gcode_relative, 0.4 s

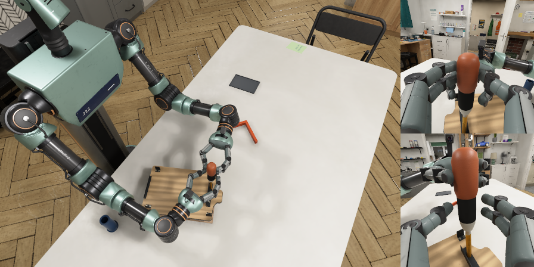R 620 -25 208, 13 99 -2, 99 -13 -1, 43, tips 0 -31 145, 12 29 147, -12 29 147. L 621 -8 254, 21 -98 0, -98 -21 3, 28, tips 0 23 145, 12 -21 146, -12 -21 146. Base. Camera 833 -365 1088, -32 46 -83, 86 51 -5

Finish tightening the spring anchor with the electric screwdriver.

T1 G91 G1 X-0.7 Y0.1 Z4.1 A0.0 B0.0 C0.0 S43.6
T2 G91 G1 X-0.6 Y0.1 Z3.0 A0.0 B0.0 C0.0 S12.6
